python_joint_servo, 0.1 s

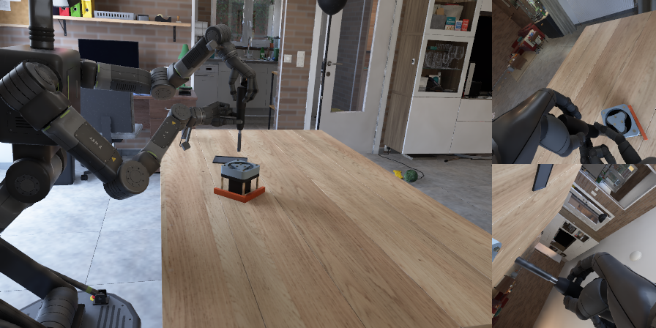R joints 43 -1 -50 94 -23 -45 -40, 610 82 249, 97 -23 -4, 23 97 4, 24, tips 15 27 124, 24 65 126, 5 66 125, -10 43 56, -22 42 51. L joints 83 13 -40 73 50 -97 11, 613 73 329, -3 5 -100, -88 48 5, 24, tips 15 -25 124, 24 -61 125, 7 -68 125, -10 -44 56, -22 -42 51. Torso joints 269. Base. Camera 340 -1277 536, 21 93 -31, 98 -20 5
right.servo_j([0.747, -0.011, -0.866, 1.641, -0.406, -0.777, -0.693])
right.gripper.move(0.024)
right.move_thumb(0.015, 0.027, 0.124)
right.move_index(0.024, 0.065, 0.126)
right.move_middle(0.005, 0.066, 0.125)
right.move_ring(-0.010, 0.043, 0.056)
right.move_little(-0.022, 0.042, 0.051)
left.servo_j([1.448, 0.224, -0.701, 1.271, 0.866, -1.685, 0.188])
left.gripper.move(0.024)
left.move_thumb(0.015, -0.025, 0.124)
left.move_index(0.024, -0.061, 0.125)
left.move_middle(0.007, -0.068, 0.125)
left.move_ring(-0.010, -0.044, 0.056)
left.move_little(-0.022, -0.042, 0.051)
torso.move(0.269)
base.move(0.000, 0.000, 0.000)

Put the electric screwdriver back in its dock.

right.servo_j([0.744, -0.014, -0.865, 1.643, -0.412, -0.780, -0.691])
right.gripper.move(0.008)
right.move_thumb(0.018, 0.051, 0.116)
right.move_index(0.022, 0.053, 0.123)
right.move_middle(0.005, 0.051, 0.118)
right.move_little(-0.021, 0.041, 0.052)
left.servo_j([1.448, 0.227, -0.702, 1.276, 0.861, -1.686, 0.189])
left.gripper.move(0.009)
left.move_thumb(0.014, -0.051, 0.115)
left.move_index(0.023, -0.057, 0.124)
left.move_middle(0.006, -0.052, 0.118)
left.move_little(-0.021, -0.041, 0.052)
base.move(-0.002, 0.017, 0.001)
